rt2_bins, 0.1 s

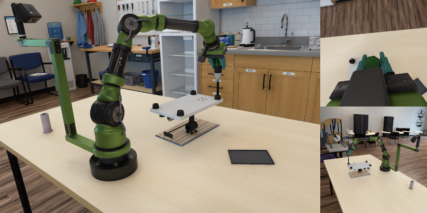R 556 -122 1055, 62 7 -78, 11 -99 0, 36. Camera -481 -666 1258, 71 63 -32, 65 -76 -6

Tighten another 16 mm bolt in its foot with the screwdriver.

0 128 129 128 128 128 142 184
